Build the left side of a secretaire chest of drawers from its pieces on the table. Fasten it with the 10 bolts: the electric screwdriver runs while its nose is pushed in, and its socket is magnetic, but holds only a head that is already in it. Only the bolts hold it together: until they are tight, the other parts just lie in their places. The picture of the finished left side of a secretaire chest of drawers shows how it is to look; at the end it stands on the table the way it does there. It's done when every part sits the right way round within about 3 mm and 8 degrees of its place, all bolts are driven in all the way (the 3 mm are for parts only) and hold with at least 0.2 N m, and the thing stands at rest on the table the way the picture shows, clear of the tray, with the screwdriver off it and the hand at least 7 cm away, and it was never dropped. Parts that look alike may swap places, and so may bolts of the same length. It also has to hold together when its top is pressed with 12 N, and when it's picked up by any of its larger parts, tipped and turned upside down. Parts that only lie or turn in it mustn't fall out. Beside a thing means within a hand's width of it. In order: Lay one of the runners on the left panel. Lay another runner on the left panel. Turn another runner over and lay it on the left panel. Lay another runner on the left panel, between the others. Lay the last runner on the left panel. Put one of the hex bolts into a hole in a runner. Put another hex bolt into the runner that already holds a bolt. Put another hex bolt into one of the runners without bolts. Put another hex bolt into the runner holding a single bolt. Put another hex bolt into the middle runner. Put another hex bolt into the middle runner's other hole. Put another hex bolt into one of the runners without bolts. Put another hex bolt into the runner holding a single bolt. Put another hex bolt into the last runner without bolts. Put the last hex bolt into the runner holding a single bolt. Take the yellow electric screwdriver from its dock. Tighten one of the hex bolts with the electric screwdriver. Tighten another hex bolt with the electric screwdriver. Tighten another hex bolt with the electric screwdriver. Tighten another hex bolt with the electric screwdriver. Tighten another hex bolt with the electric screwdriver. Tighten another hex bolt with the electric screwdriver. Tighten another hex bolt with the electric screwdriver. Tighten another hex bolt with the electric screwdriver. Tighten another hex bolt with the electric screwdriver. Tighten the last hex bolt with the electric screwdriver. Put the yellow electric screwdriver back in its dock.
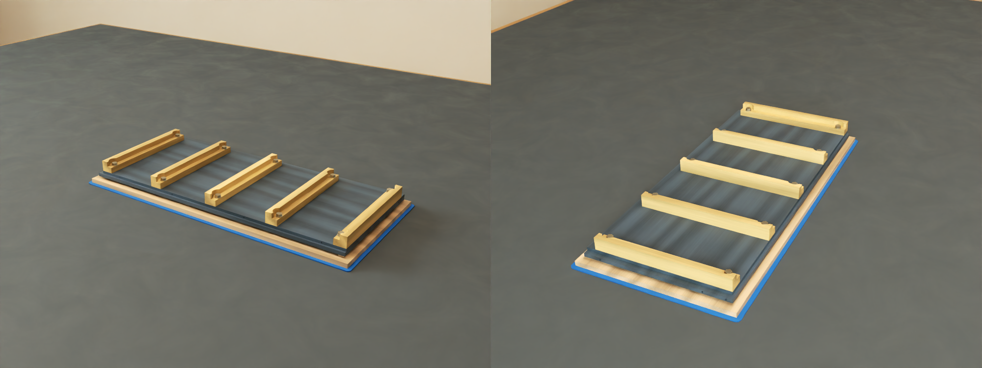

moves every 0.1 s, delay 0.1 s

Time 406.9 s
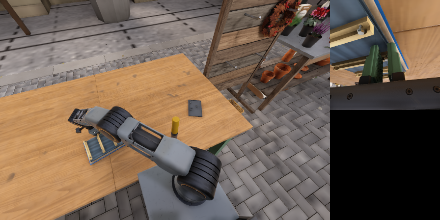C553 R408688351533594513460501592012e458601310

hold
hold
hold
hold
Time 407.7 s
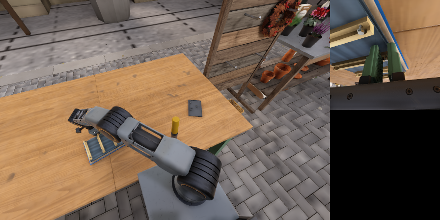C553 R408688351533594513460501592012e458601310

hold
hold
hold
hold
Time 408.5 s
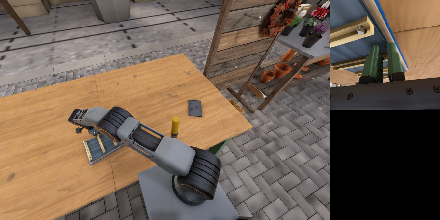C553 R408688351533594513460501592012e458601310

hold
hold
hold
hold
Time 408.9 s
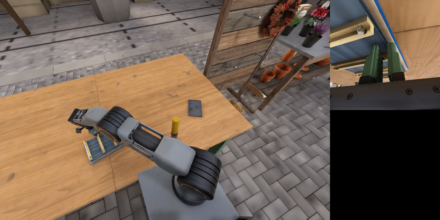C553 R408688351533594513460501592012e458601310

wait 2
R501498501
R502494501
R506489502499500502510
R514487504499500504500
R525488509499501507500
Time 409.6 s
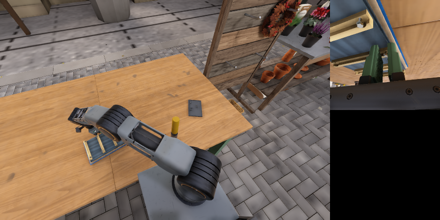C553 R410686351532594512460501592012e459597311

R537492513498502510500
R546495515498503512500
R550498516498503513500
R551499517497503513500
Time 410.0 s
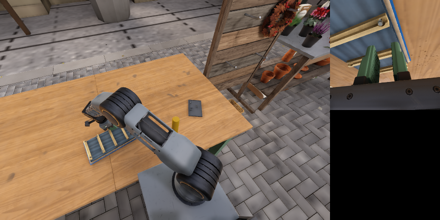C553 R424682356519598510463498593022e469580315

R551499516497503513500
R550498516498502513500
R550498517498502512500
R549499518498503512500
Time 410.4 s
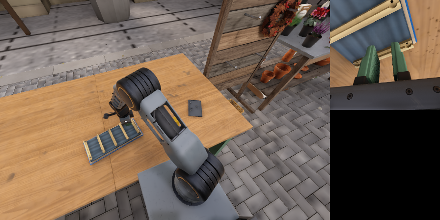C553 R445681363500600506467494594022e484567321

R546499516498503512500
R543499514498502511500
R543499514498502511500
R544500515498502511500
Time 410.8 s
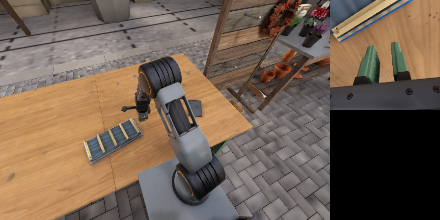C553 R465681370482598503472492596022e498562326

R544499515498502512500
R546499516498502512500
R548500516498502513500
R549501516498502513500
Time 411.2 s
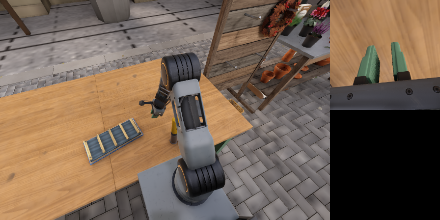C553 R484680377465594501477491597022e513562332

R549502516498502513500
R550502517498502513500
R550502517498502513500
R550501517497503513500
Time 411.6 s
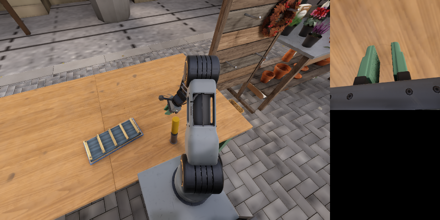C553 R505681384448585500482490598022e529567338

R550500517497503513500
R551500517498503513500
R551500516498503513500
R552501517498502513500
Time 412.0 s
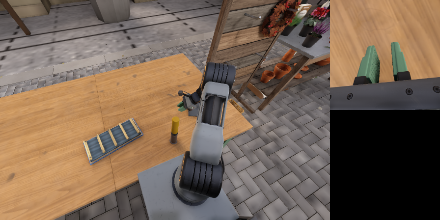C553 R526681391432573499488490599022e546577342

R550502519498502513500
R546503518498503512500
R539504514498503510500
R528506510499502507500
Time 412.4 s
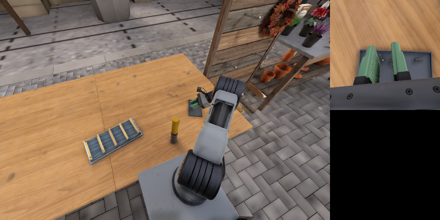C553 R548681399419559500494492599022e560595343

R516509506499501504500
R508509503500500502500
R503507501
R500505501
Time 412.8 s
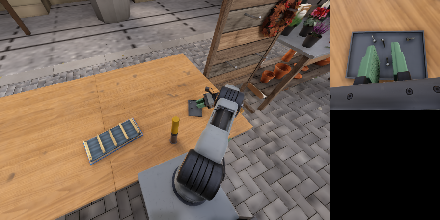C553 R556685402415553500496493600022e565607343

hold
hold
R500499500
hold
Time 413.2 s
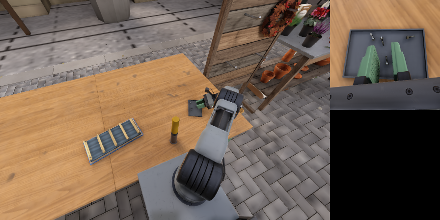C553 R556686402415553500496493600022e566608343

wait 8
R500500500500500500488
R501501500
R501501500499500500500
R501501500
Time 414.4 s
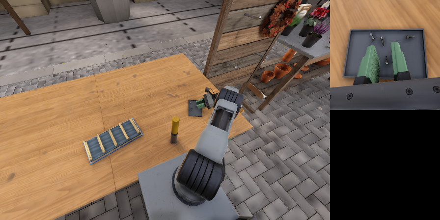C553 R556686402415553500496493600022e566608343

R500501500
R500505500
R500509500
R500508500
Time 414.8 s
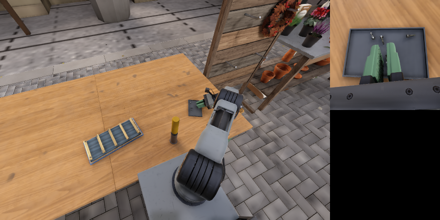C553 R557687402415553500496493600010e566610343

R500505500
hold
R500501500500500500490
hold
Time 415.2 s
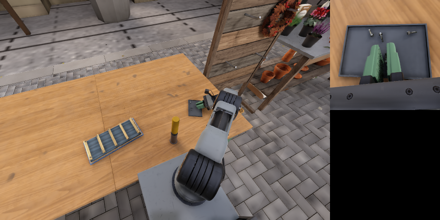C553 R557689402415553500496493600010e566612343

hold
hold
hold
hold
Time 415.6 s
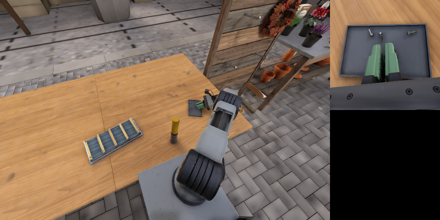C553 R557689402415553500496493600006e566612343

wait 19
R499498500
R497494499499500499500
R492489498497499498500
R484484496494496496500
R473485494491493492500
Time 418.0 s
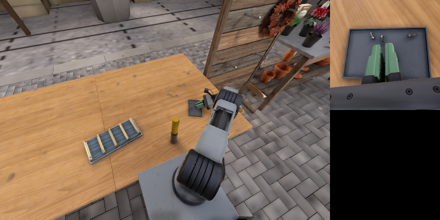C553 R555687402416554498495495600006e565608344

R460489490488491488500
R452493487487489486500
R449495485487488484500
R449496484488489483500
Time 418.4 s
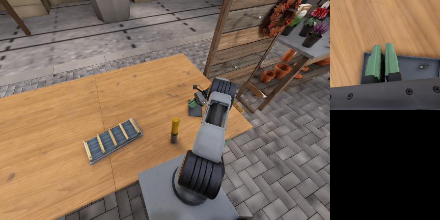C553 R540682398426564479484513598006e554596347

R450496483491490483500
R451496481493489482500
R451496481495489482500
R451496481497490482500
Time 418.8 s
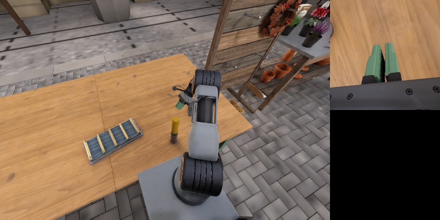C553 R518680390450576459474532591006e536586348

R452496480499490482500
R454496479501490482500
R455497477502490483500
R455497476504490484500
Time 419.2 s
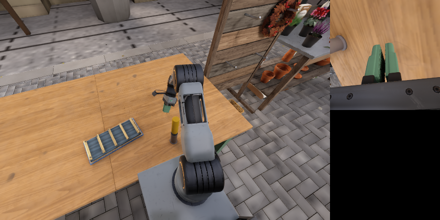C553 R498679381479585452471541586006e517578344

R456498475506490485500
R455499474508490486500
R454500473509490488500
R456500473510490489500
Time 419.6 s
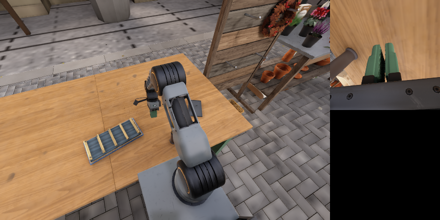C553 R479678371506591459468541585006e500573336

R458501471511490490500
R458501470513490492500
R458501469513489494500
R459501468513489496500
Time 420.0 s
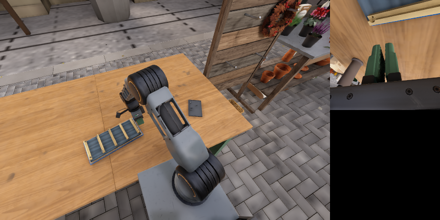C553 R461679358525594477460532586006e486570325

R459501468513489497500
R459501467514488499500
R459502465514488501500
R461503464513488503500
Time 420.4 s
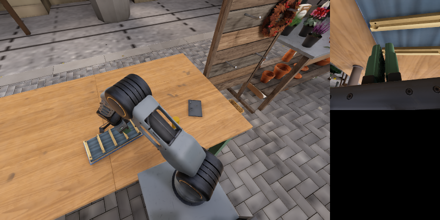C553 R443679345532595501447517583006e474569312

R463504464511488504500
R469506469509489504500
R477508478507492503500
R487510488504495502500
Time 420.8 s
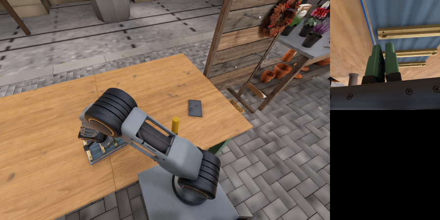C553 R428681330525594522433500574006e467570299

R495511496
R499509500500500501500
R501505501
R501502501
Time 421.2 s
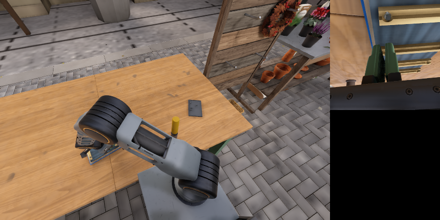C553 R424685327522594527430496571006e464573296

hold
hold
R500500500
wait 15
R500501500
R500502500
R500503500
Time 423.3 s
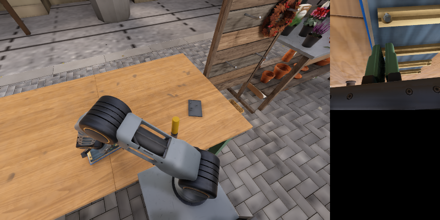C553 R424686327522594526430496571006e464573297

R500503500
R500503500
R500502500
hold
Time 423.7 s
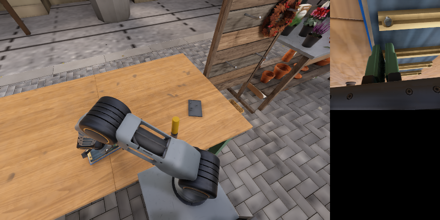C553 R424687327522594527430496571006e463574297

hold
R500500500
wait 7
R500500500500500500515
R500500500500500500506
hold
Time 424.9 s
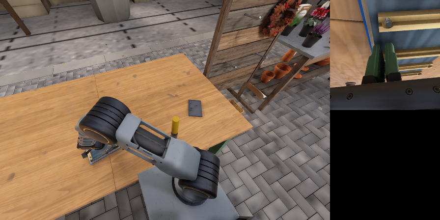C553 R424687327522594527430496571006e463574297

hold
hold
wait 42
R501496501
R502491502499501500510
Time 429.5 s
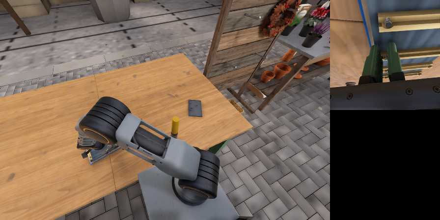C553 R424687327522594527430496571012e463574297

R509487508498503499500
R517486515496505497500
R526489524493509496500
R533493529491512496500
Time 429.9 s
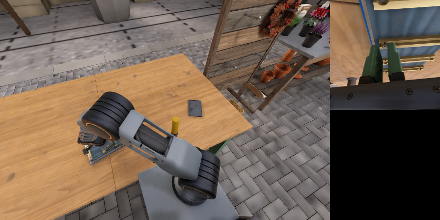C553 R428683330525594523433500574015e466571299

R538495532489513496500
R539495533488512497500
R539496534487512499500
R539498533487512501500
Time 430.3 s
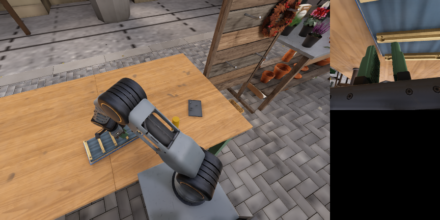C553 R443680343532595503448515584022e474569311

R540498531488512502500
R542498530488511504500
R542499529488510506500
R542501529488510507500
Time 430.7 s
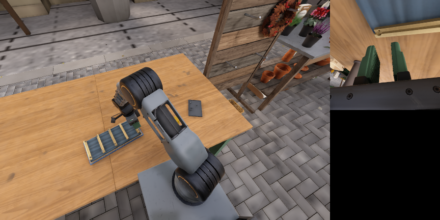C553 R460679357527594480462530587022e484570324

R542501529488510509500
R541500528489510510500
R541500527491509511500
R542501526492509513500
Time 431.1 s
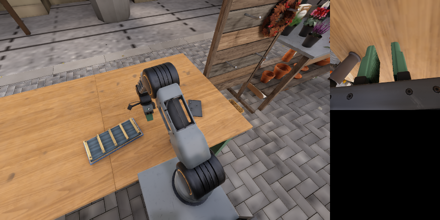C553 R478679369511591460470541586022e498573335

R543501525493509514500
R543502524494509515500
R543502523496508516500
R545502522498508517500
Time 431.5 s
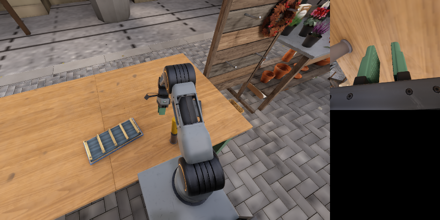C553 R496679380486586451472545585022e514579344

R546501522499508518500
R546501523501509518500
R546501524503509518500
R545500522504508518500
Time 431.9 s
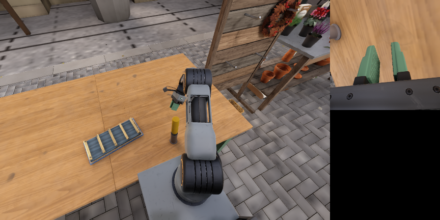C553 R515680390458578453472539588022e532587348

R546501521506508518500
R547502520509508518500
R547503518511508517500
R546504516512508517500
